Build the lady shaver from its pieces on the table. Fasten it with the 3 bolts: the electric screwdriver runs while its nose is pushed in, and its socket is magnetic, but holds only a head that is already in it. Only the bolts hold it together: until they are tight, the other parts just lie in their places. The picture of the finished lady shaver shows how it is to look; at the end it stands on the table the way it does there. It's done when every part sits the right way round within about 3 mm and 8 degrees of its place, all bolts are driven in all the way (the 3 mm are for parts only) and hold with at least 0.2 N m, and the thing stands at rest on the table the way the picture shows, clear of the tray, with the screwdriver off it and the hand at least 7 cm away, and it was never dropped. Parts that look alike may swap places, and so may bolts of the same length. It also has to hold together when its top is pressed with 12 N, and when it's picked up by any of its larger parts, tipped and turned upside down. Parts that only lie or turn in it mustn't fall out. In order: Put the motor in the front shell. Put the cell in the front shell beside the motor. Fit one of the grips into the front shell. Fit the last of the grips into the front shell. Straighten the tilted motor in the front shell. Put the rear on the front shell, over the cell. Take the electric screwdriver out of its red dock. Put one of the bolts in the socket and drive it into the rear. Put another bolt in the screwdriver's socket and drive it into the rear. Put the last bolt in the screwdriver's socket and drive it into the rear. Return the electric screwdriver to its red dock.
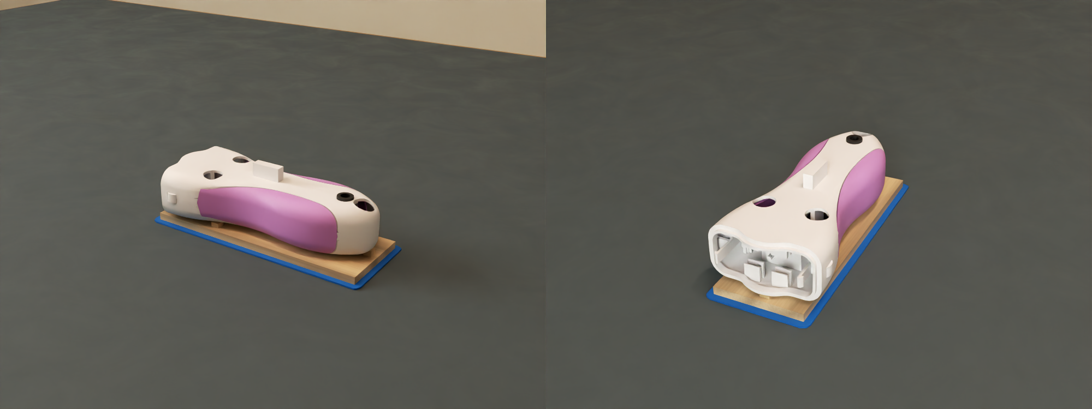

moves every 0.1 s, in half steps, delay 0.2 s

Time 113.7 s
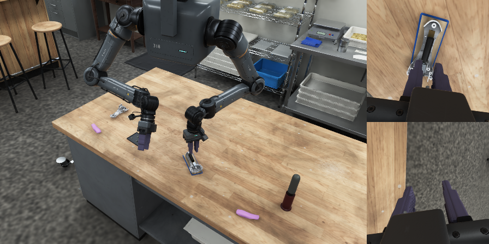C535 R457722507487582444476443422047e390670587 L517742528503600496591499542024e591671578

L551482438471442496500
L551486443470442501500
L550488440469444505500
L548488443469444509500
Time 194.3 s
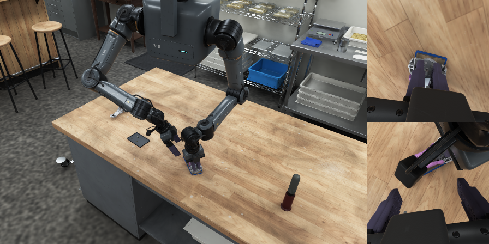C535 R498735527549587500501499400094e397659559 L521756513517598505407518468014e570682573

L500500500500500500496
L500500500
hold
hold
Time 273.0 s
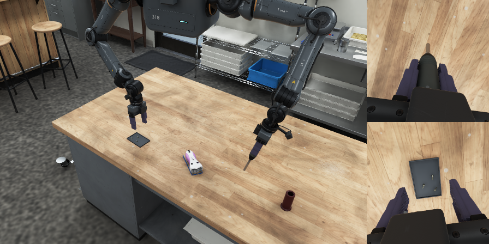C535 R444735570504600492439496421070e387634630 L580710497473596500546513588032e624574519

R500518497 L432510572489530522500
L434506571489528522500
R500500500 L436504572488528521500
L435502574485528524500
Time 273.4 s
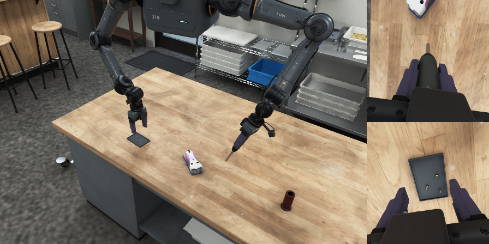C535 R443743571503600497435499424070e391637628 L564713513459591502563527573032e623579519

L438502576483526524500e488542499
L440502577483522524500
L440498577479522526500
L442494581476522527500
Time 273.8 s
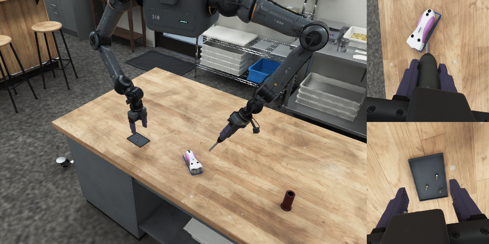C535 R443743571503600497435499424070e391637628 L550714529444583502570546555032e622588519

L443488580471518526500
L444486575467514528500
L450486570463512528500
L459486557462506522500
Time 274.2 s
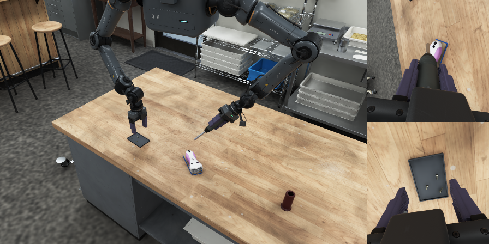C535 R443743571503600497435499424070e391637628 L536713547429570498566568533032e619600522

L475490539468502514500
L489494522476500510500
L497496508
hold
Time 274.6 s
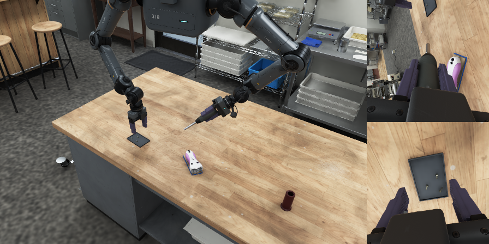C535 R443743571503600497435499424070e391637628 L527710559418555485555583508032e614614532

hold
hold
L500498500
hold
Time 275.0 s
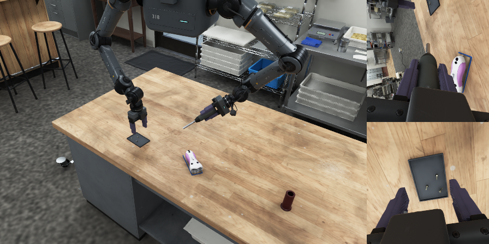C535 R443743571503600496435499424070e391637628 L527710560417553482553585504032e614616534

L500498500499500502500
hold
hold
hold
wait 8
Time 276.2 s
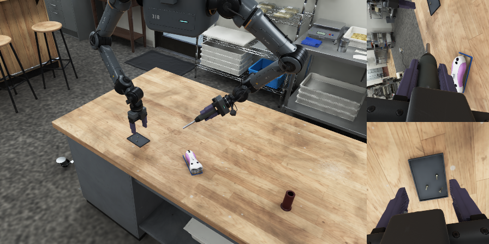C535 R443743571503600496435499424070e391637628 L527710560417552482552585504032e614616534

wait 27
R500500500500500500460
R491498499500488500460
R478494496500474500460
R463490493500458500500
R455488495500442500463
R454490496502434501500
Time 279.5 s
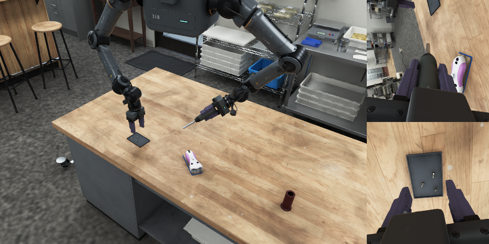C535 R440742570503600497447499415051e389636627 L527710560417552482552585504032e614616534

R458492500502432501500 L500500500
R464492499500434500500
R467492501501434498500
R473494503501432498500
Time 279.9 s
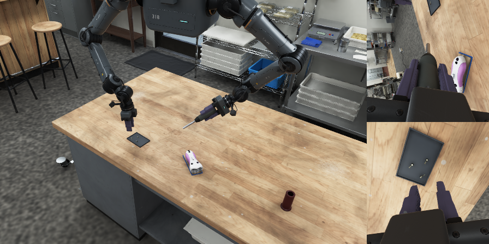C535 R430740570504600499494499400030e381631621 L527710560417552482553585504032e614616534

R478496504500432500500
R485498507500432500500
R491498509500432500500
R494500508500434500500
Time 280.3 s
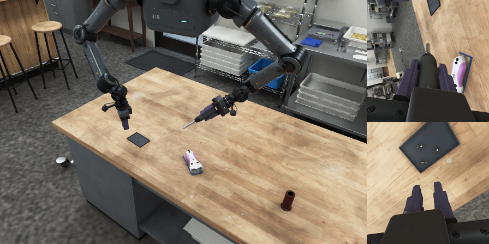C535 R425738571504600501545499411022e375627617 L527710560417552482552585504032e614616534

R500504510500434500500
R506506512500432500500
R512506514500432500500
R518506513500432500500
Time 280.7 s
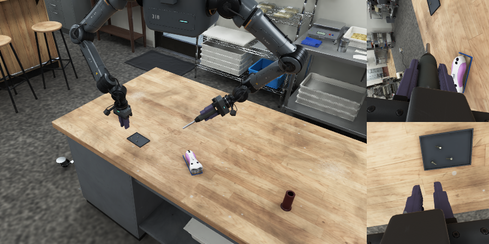C535 R424739573503600503584499445022e373625613 L527710560417552482552585504032e614616534

R524508515500434500500e501504471
R530510517500434500500
R533510519500432500500
R538516520500436500500
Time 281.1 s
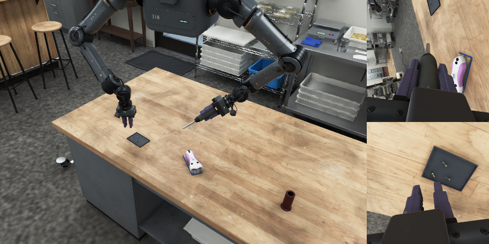C535 R428740577501600504600499495022e373625608 L527710560417552482552585504032e614616534

R539526518500442500500
R528542513500460500500
R513558507500482500500
R502556504500494500500
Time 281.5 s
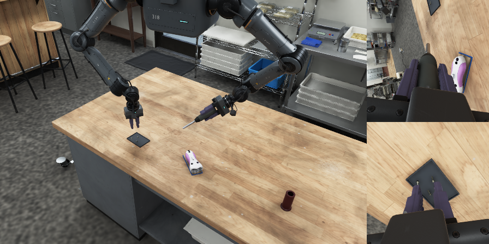C535 R435745581499600504592499540022e376629601 L527710560417552482553585504032e614616534

R502542501
R502524501
R502508501
hold
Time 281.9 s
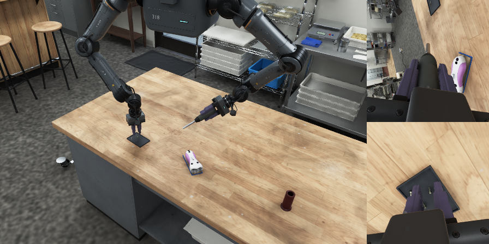C535 R436756581498600504589500545022e382634598 L527710560417552482553585504032e614616534

hold
hold
hold
hold
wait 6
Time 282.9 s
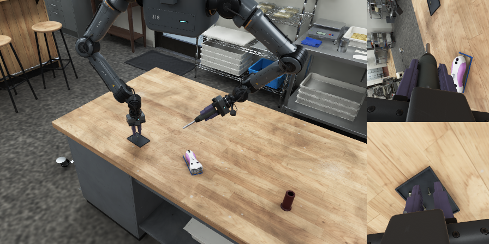C535 R436757582498600504590500545022e383634598 L527710560417552482552585504032e614616534

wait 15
R500502500500500500487
R500504500
R500508500500498500500
R500508500
hold
R499504502
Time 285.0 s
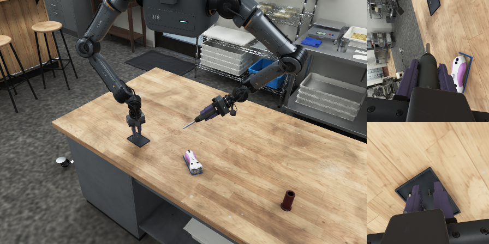C535 R436758582498600504589500545015e383634597 L527710560417552482553585504032e614616534

R500510500
R500512500
R502510501
R499508502
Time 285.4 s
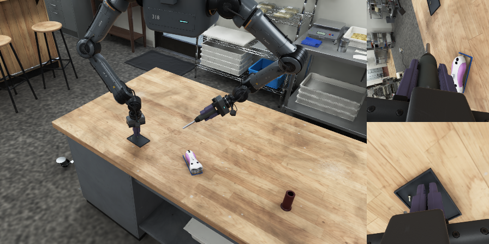C535 R436760582498600504589500545007e384635597 L527710560417552482552585504032e614616534

R498508499
hold
hold
R502500501500500500493
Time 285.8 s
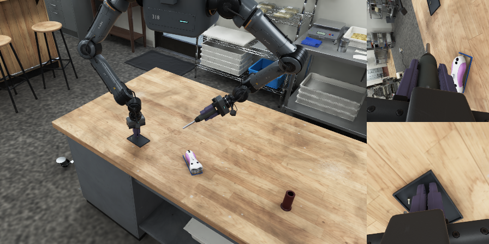C535 R436761582498600504589500545007e385636597 L527710560417552482553585504032e614616534

hold
hold
hold
hold
hold
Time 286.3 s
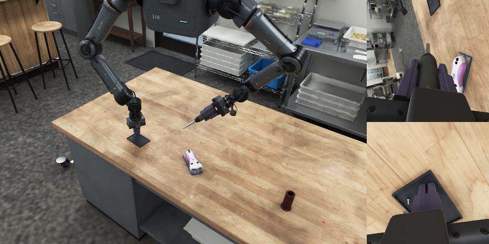C535 R436761582498600504589500545002e385636597 L527710560417552482553585504032e614616534

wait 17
L498500499
R501488498 L485508497
R501472498 L470518493
R498456499500502500500 L459522493
R497446500498506499500 L455524490e474530496
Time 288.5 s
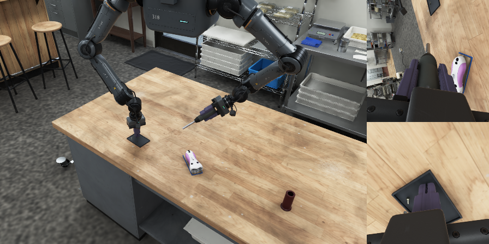C535 R437760582498600504589500545002e385636597 L526711560417552482553585504032e613617534

R500452503498528496500 L457526489
R503466510497550493500 L458526490
R505480513499562492500 L465522494
R505488511500564490500 L472516495
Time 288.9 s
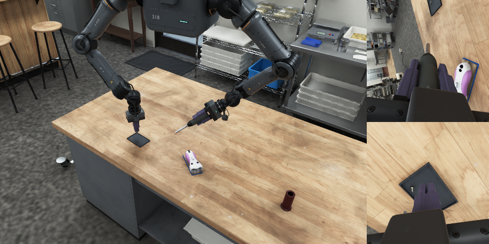C535 R436750582500600503593499536002e379631601 L516716558417552482552585504032e608624534

R505490506500564490500 L485508497
R508492503500564490500
R507492505501564491500
R508490503501564491500 L501500498
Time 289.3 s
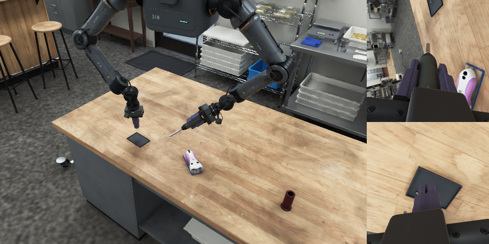C535 R438746584508600501599492489002e376629611 L510720557417552482552585504032e604628534

R509492501503564490500
R510494500504564488500
R508494499505562489500
R510492497507564490500 L500498500
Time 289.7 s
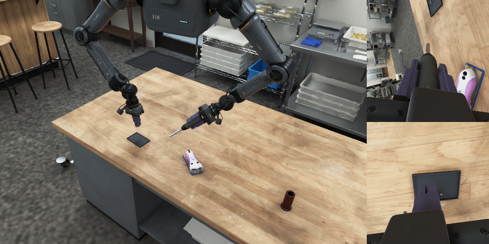C535 R440744584515599497580486442002e376628619 L510720557417552482552585504032e604628534

R512492497508564489500
R513494495509562487500
R512496494511562488500
R513496492511562488500
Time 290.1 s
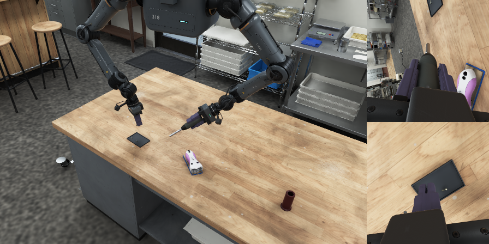C535 R442743584521598493542485411002e377627625 L510720557417552482552585504032e604628534

R515496489511564488500
R517496487512564487500
R516496484514562488500
R514496483514560488500e513508507
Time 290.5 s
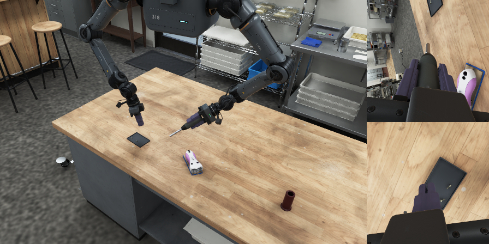C535 R445742582525596490494491401002e380628630 L510720557417552482552585504032e604628534

R516498484515562486500
R516498484515562486500
R519498484517560487500
R521498481518562486500
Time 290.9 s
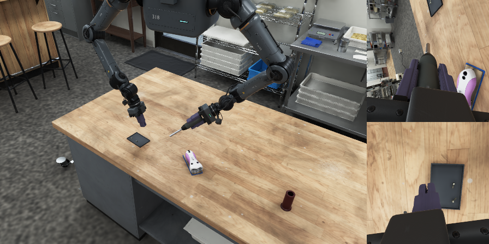C535 R449741578530595487448505415002e383630632 L510720557417552482552585504032e604628534

R522498479518562486500
R521500481518560486500
R521500478518560486500
R520500475518560486500
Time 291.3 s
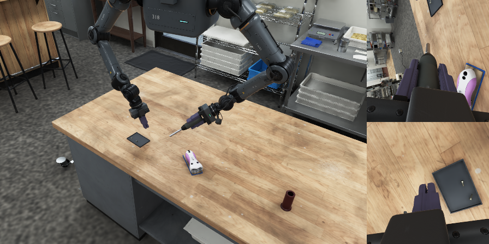C535 R453740573533593484416521450002e388633635 L510720557417552482553585504032e604628534

R523500475519560487500
R523502475519560487500
R521504474519560487500
R523504472520560485500
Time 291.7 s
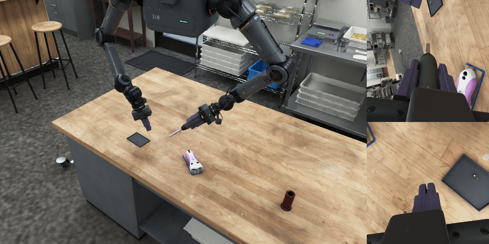C535 R457741568535592482406535496002e396637638 L510720557417552482552585504032e604628534

R524502470520560485500
R525500471520560485500e548518502
R527502470520560485500
R529502467519560487500
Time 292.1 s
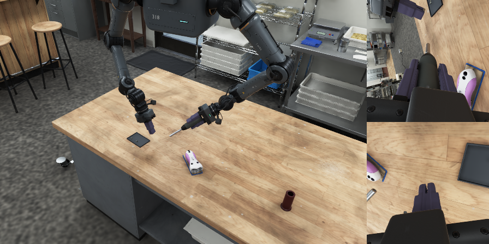C535 R462741562536591480421542544002e407641639 L510720557417552482552585504032e604628534

R530502465519560487500
R527502465522558486500
R523502467519554487500
R521502474517548490500
